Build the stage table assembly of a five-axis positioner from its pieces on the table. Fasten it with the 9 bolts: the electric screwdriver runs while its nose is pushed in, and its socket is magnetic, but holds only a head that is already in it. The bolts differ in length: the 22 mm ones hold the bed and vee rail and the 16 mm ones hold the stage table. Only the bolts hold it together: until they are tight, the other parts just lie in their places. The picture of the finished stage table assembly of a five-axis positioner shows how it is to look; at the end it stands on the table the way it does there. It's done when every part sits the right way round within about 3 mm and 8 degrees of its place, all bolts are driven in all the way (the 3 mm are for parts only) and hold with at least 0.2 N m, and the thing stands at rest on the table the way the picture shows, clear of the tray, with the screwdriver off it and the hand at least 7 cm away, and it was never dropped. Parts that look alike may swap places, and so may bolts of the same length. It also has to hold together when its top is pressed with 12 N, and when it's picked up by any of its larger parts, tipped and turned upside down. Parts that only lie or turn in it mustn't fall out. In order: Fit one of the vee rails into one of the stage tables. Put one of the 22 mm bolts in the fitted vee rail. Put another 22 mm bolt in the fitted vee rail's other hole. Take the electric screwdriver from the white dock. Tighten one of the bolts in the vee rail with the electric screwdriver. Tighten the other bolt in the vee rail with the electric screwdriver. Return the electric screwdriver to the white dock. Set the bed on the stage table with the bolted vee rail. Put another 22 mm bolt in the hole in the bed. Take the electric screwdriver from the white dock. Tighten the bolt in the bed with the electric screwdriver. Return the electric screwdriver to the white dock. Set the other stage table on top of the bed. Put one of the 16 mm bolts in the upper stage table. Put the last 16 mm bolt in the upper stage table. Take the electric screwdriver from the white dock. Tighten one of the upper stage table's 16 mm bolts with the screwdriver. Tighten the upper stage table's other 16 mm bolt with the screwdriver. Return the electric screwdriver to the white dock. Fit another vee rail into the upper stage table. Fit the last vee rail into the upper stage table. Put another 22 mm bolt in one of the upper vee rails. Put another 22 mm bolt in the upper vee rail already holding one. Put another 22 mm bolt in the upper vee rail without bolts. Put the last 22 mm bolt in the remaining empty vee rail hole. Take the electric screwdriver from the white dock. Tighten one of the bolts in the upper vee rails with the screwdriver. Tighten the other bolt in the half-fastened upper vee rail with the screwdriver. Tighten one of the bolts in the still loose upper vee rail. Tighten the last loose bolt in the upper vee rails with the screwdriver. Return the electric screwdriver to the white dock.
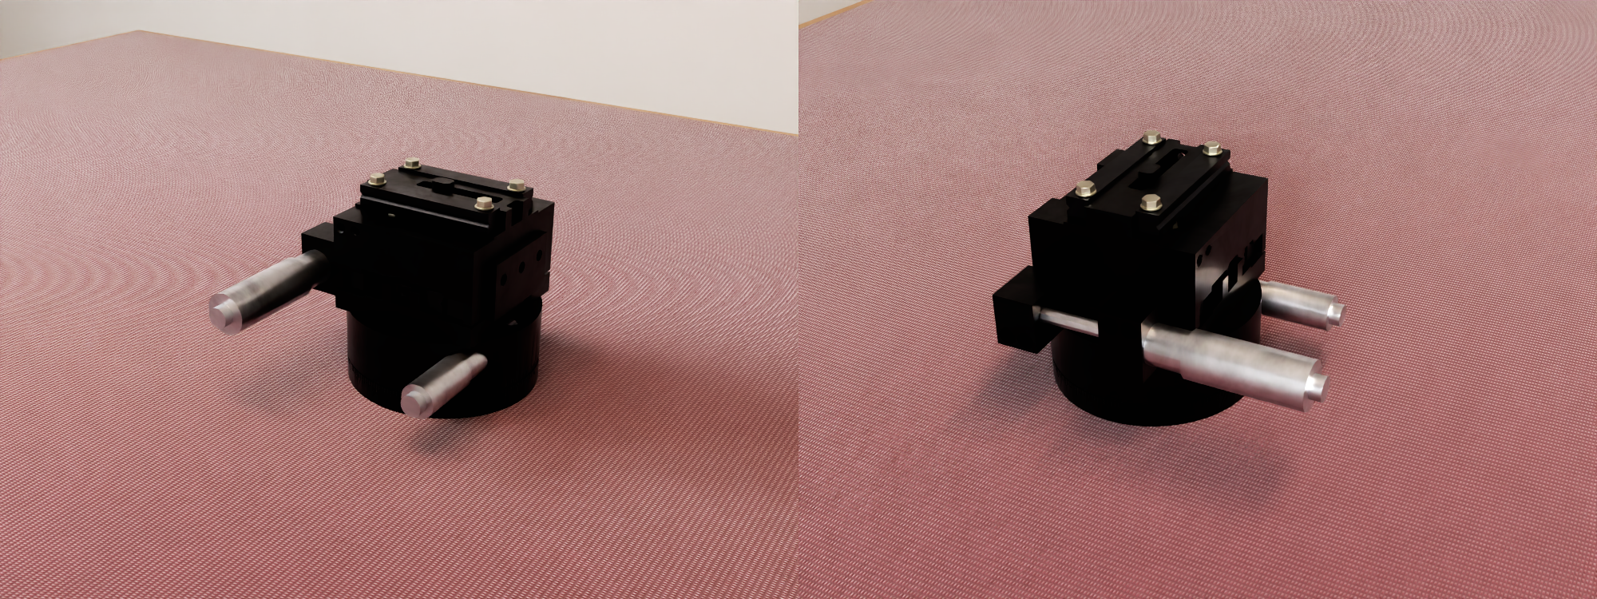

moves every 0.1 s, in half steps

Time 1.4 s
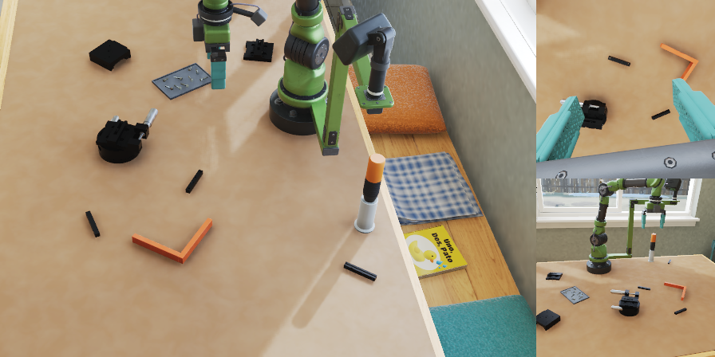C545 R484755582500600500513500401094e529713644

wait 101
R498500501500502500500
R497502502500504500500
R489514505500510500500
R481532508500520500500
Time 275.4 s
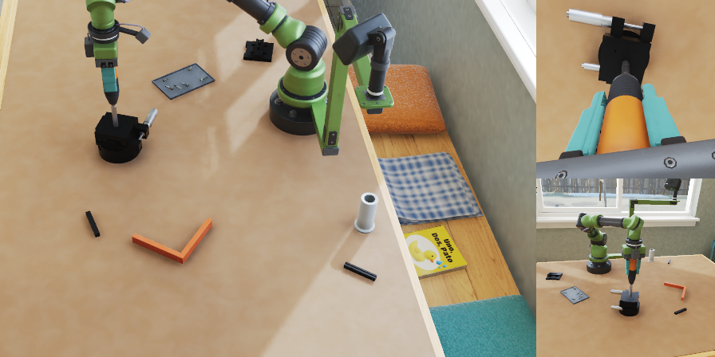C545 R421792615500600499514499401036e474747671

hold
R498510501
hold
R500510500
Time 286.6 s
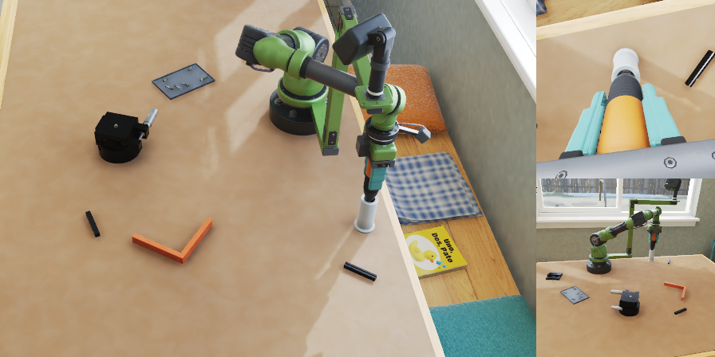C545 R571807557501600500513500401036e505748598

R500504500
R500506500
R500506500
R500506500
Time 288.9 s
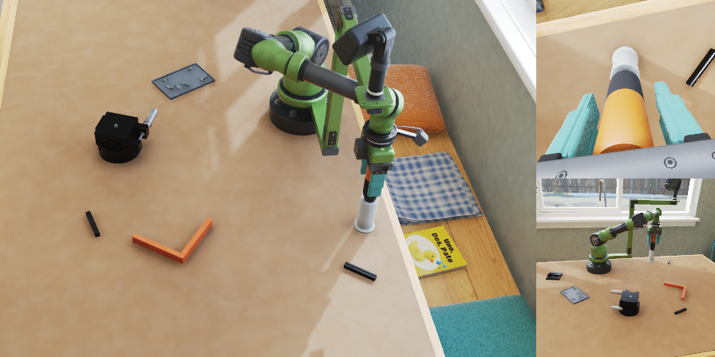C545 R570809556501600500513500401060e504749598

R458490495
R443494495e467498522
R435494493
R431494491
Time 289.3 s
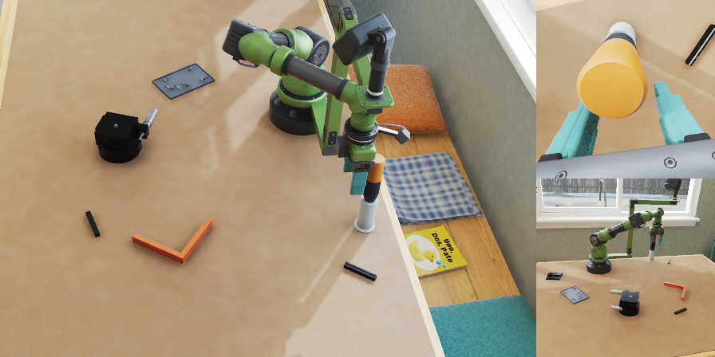C545 R559807555501600500513500401060e497748603

R430494489e468498528
R432496488
R435496488
R440498490
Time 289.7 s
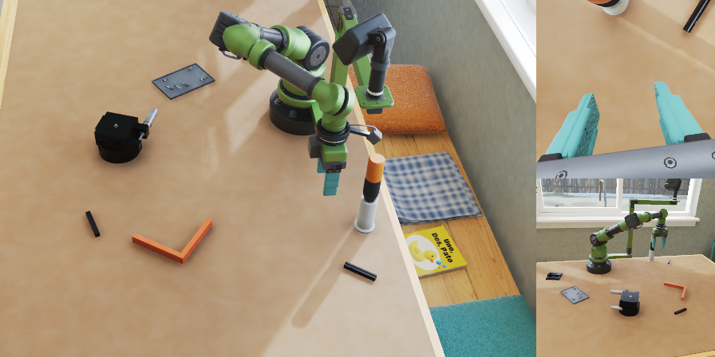C545 R544806553501600500513500401060e490748610

R458498495e484502516
R474498498
R487498499
R496500501
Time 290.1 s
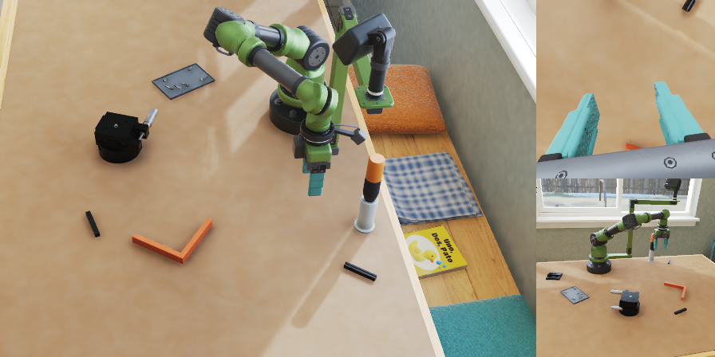C545 R537805552501600500513500401060e488748613

hold
hold
hold
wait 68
R497496499
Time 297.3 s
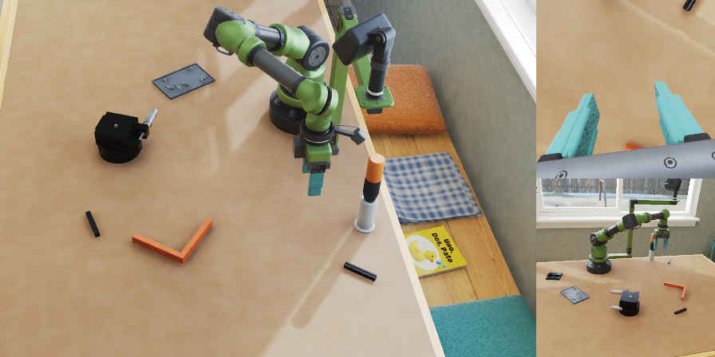C545 R537805552501600500513500401060e488748613

R493488500501502502500
R476480504504504502500
R456474506506508501500
R431472512508512502500e487486531
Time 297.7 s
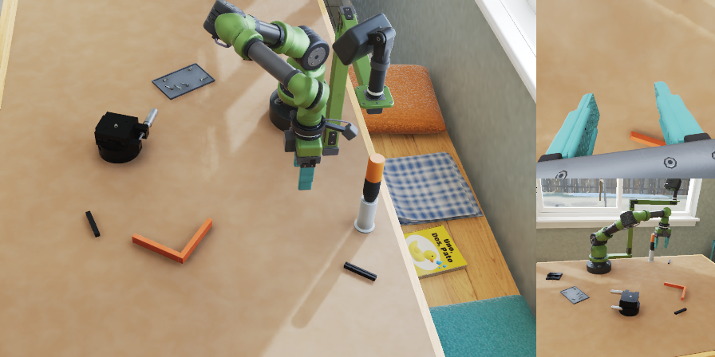C545 R530801553500600503509503400060e488745615

R412474520513516501500
R402480527513520501500
R397486533514522503503e484486544
R397490540516524502500
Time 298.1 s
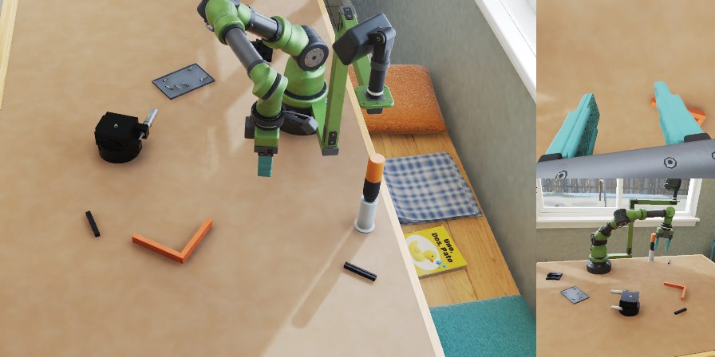C545 R509797559500599513494513401060e484742625

R402490544514524500505
R407492548512524499500e487490545
R411494555512526499508
R416496561513528498500
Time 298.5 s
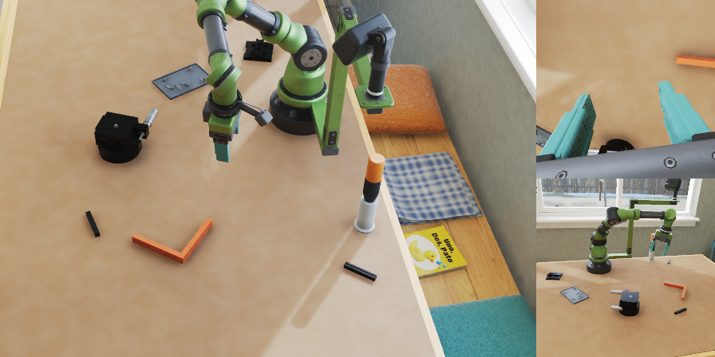C545 R491795569504598520478521405068e481740635

R416498566513530498500e491494547
R419498569511530498500
R422498574511530498505
R428498579511532498500e497494553
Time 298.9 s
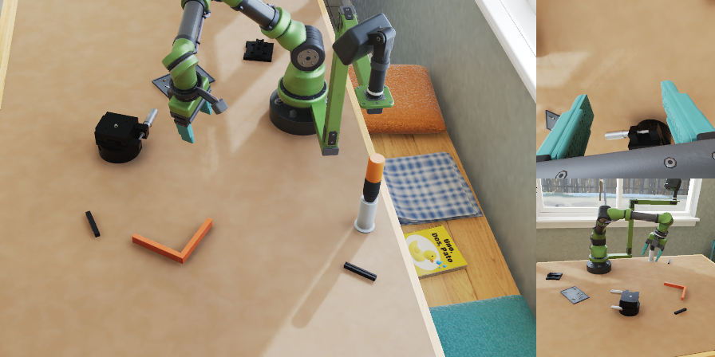C545 R472794586512595527455530416073e480738646

R433500583508534497500
R440500586508534497500
R446502589508536497505e505496557
R454502593508538497500
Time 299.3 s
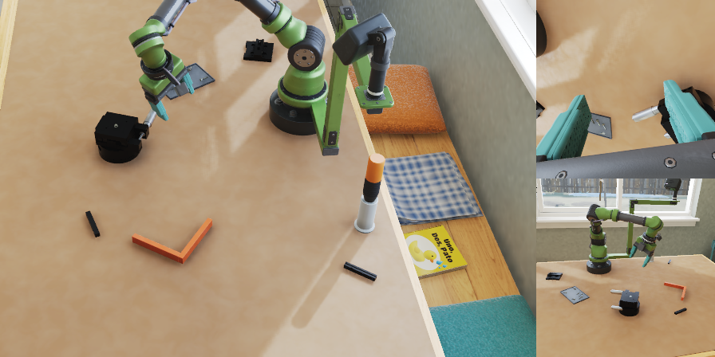C545 R459795605522594527435535432078e480737658

R461502596506538498500e510496561
R466502597506538498500
R470506599506540498505e518498563
R477506599504540499500
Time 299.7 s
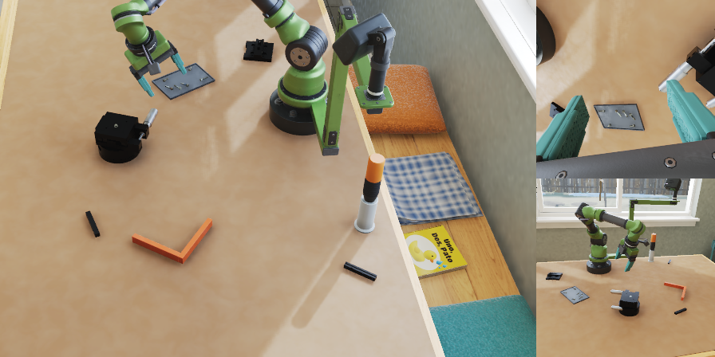C545 R452796627531592523419538456083e483737672

R484506598504542499503e526498564
R486506598503542501500
R489508602504544502500e534500562
R496510602504544502500
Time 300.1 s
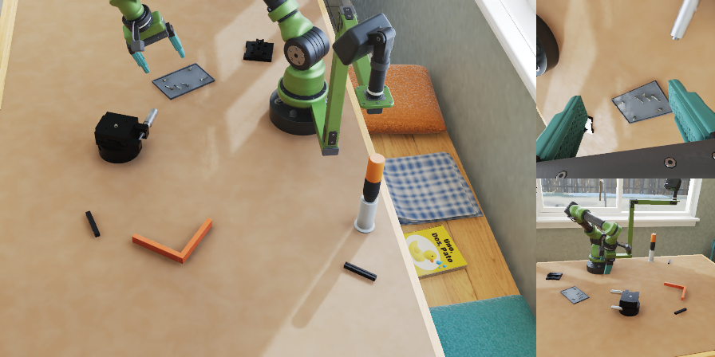C545 R450797646536592515410538481086e490736686

R505512598504542502504e542502559
R512510586502538503500
R513510573502534503500e548486528
R517510565504532502500e558448478
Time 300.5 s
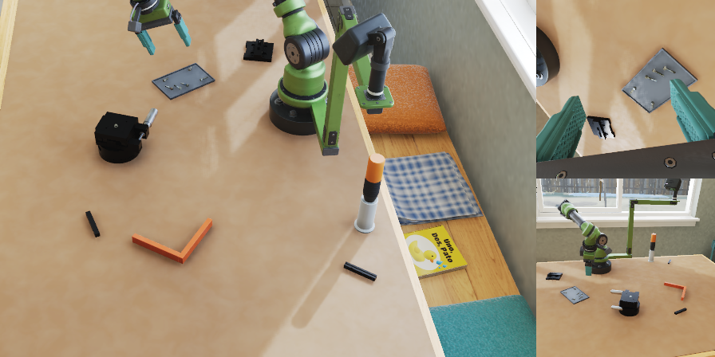C545 R452799665537593505407536509090e500735696

R520510566503532505500e561428440
R525508573503536505504e556434433
R535512580503542508500
R543516586504548509500
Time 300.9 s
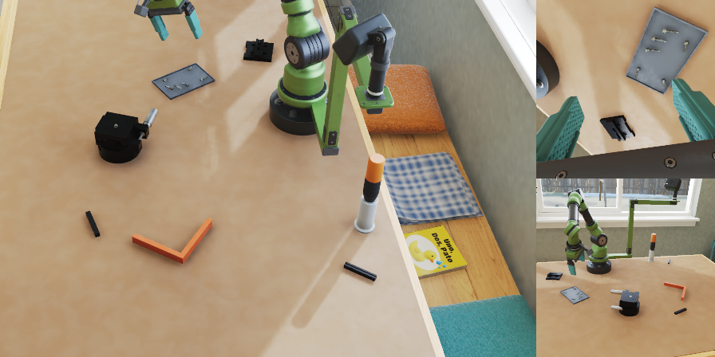C545 R459802683533594496414531539094e512722684

R552516588506550508500
R556516583506550508500
R561520580507552510500
R566524576509552511500
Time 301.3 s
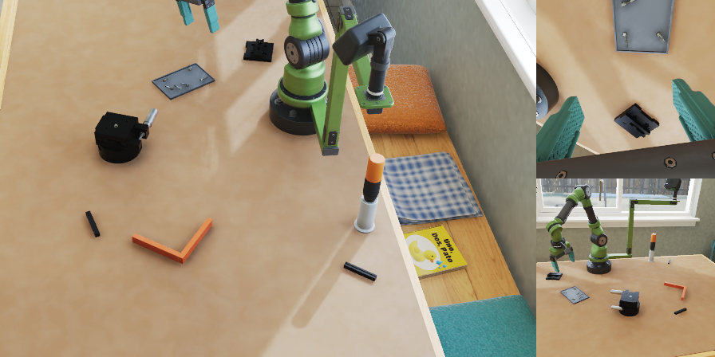C545 R470806699524596490430525567094e520717676

R571528570509552511500e522488471
R576532567509554511500
R580536562512554511500e517492482
R583542555512554511500
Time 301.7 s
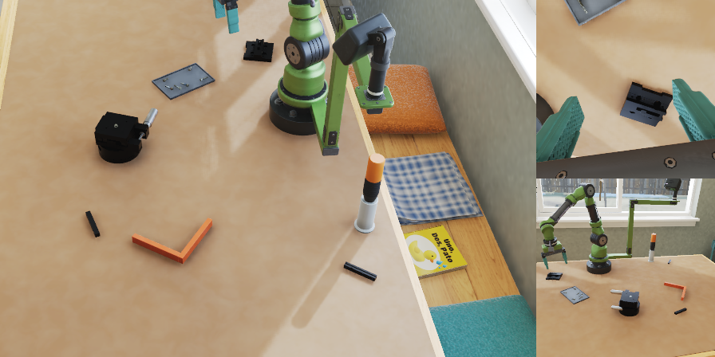C545 R488814715511599491466512593094e524715671

R582544546512552511500e508496490
R582550544513550508500
R571560534512544507500e489504509
R560566525509536506500
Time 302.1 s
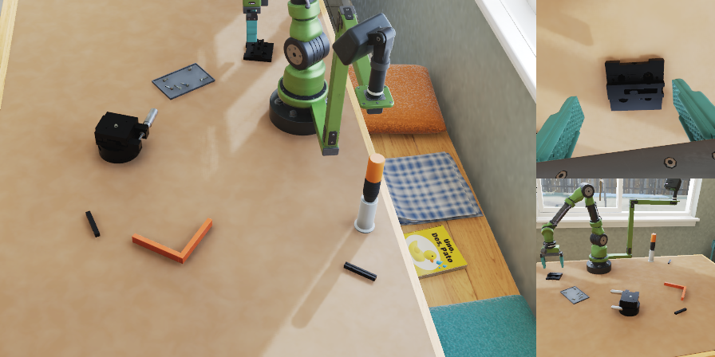C545 R505826723502600497500503600094e525715672

R538564513508522504500e472512526
R523556506506514501500
R511538502
R503520501
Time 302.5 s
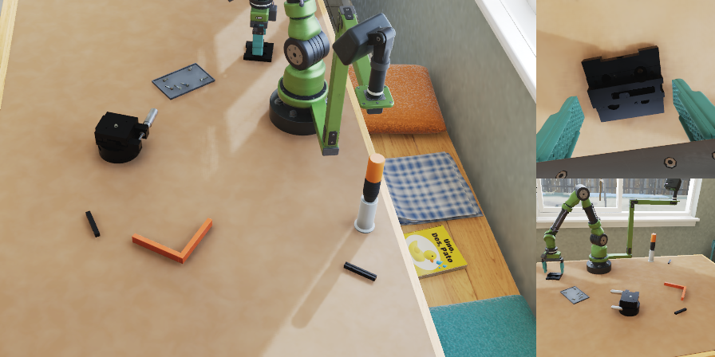C545 R509836724500600500509500600094e519717677

R500508500
R500502500
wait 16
R500502500
R500510500
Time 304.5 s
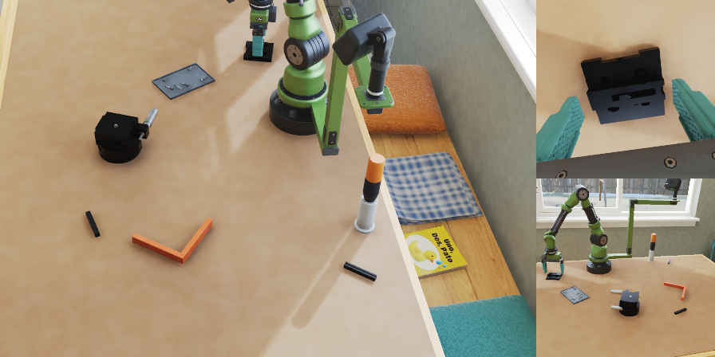C545 R509837724500600500509500600094e519718678

R500518500
R500524500
R501528502e475514517
R500522500
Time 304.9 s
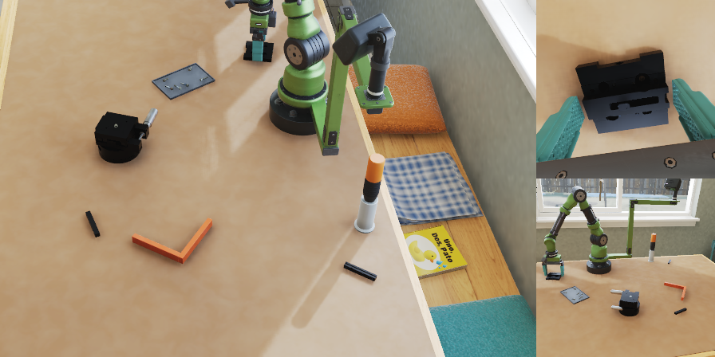C545 R509842724500600500509500600094e515720682

R500514500
hold
hold
R500500500500500500460
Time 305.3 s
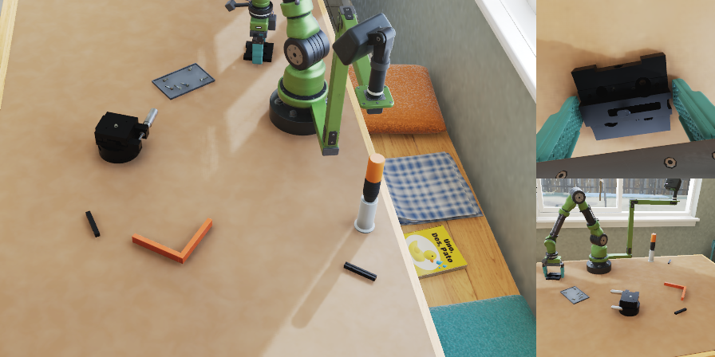C545 R509844724500600500509500600094e514721683

R500500500500500500460
R500500500500500500460
R500500500500500500460
R500500500500500500460
R500500500500500500490
R500500500500500500490
R500500500500500500490
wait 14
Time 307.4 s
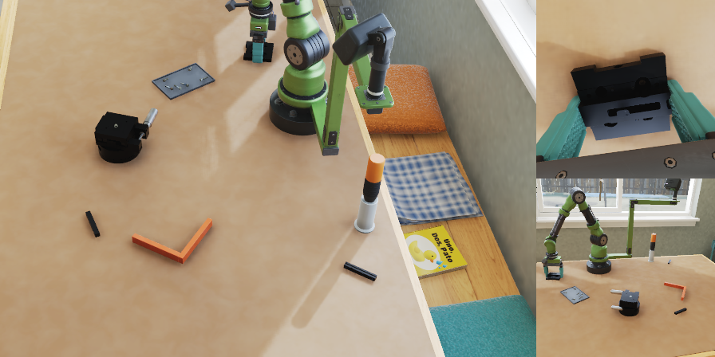C545 R509844724500600500509500600081e514721683

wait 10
R500494500
R497484499
R490466499500498500500
R483444499500496500500
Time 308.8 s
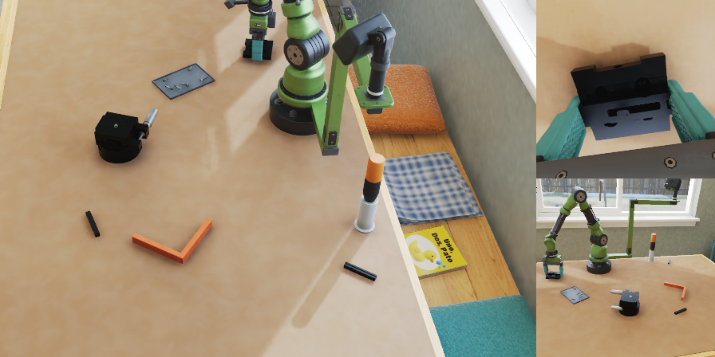C545 R509841724500600500509500600081e515719680

R466432499500490500500
R445430496500484500500
R428434493498478501500
R416442489498474501500
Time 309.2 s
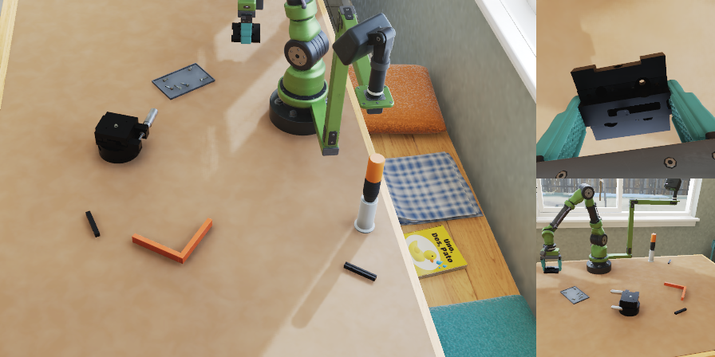C545 R497825724500600500497500600081e520716671

R409452479500472500500
R407460469500472500500
R407468461498472501500
R407472459498472501500
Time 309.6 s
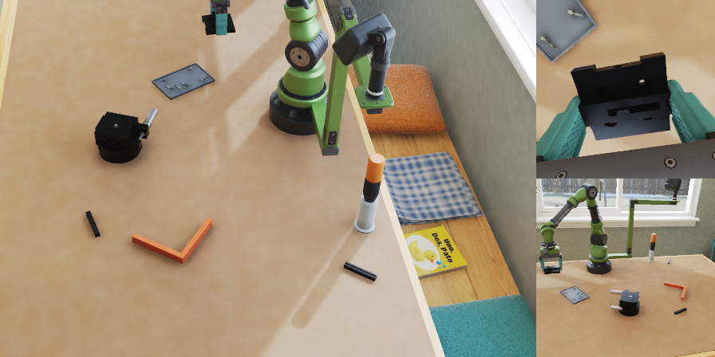C545 R477817718501600499476501597081e517716668

R407478451500470500500
R411484446500470500500
R414484440500472500500
R421484435498472501500
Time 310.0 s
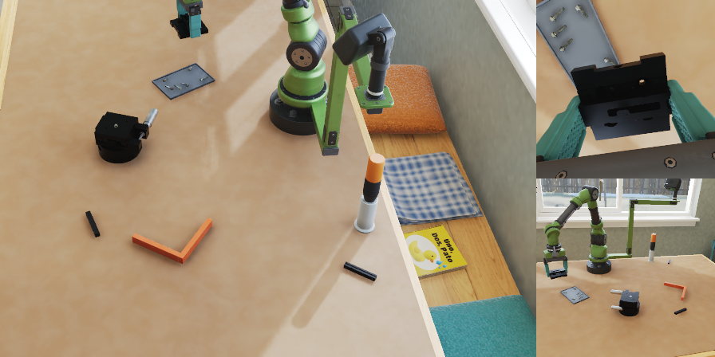C545 R458813706501600499456501590081e511717666

R426486429498472501500
R430490424500472500500
R433492417500472500500
R437492412500472500500
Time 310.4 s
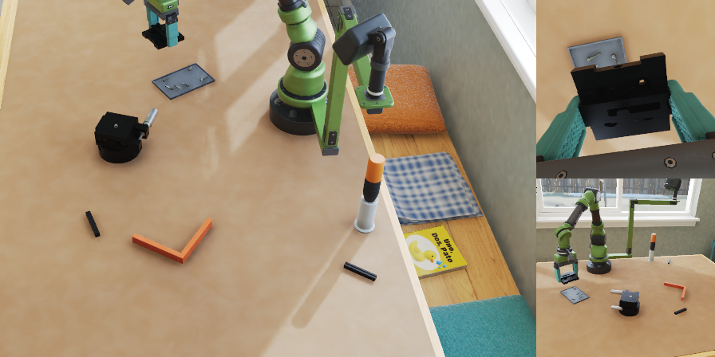C545 R442810690502600499438502578081e506719662

R442492409498474501500
R446494409499474503500
R453496404501474502500
R459496400500472500500e478512481
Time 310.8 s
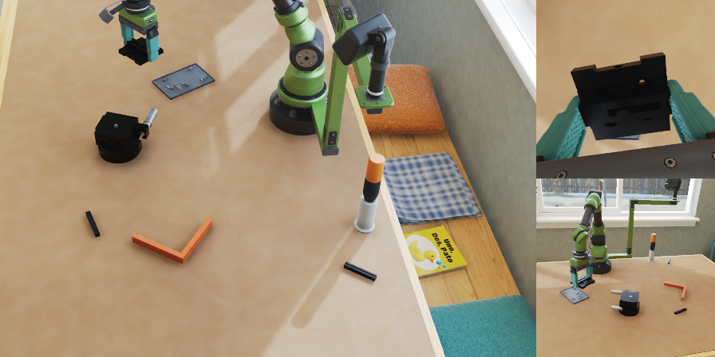C545 R430809670501600500423501564081e500721657

R465498401500472500500
R470500402500474500500
R476504396498474501500
R480508395498474501500
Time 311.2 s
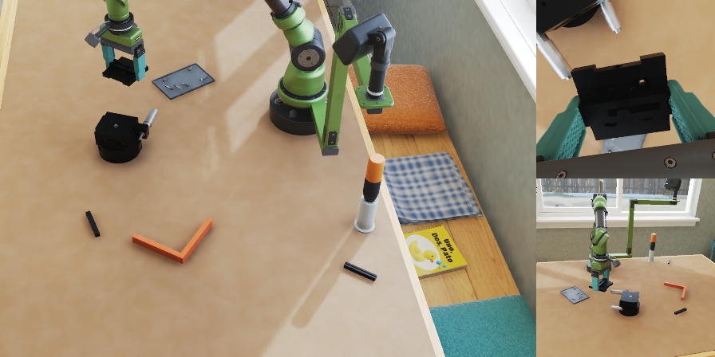C545 R424810648501600500412501547081e496724652

R486512396501474502500
R491516397501476502500
R496520404500478500500
R499524416498480501500
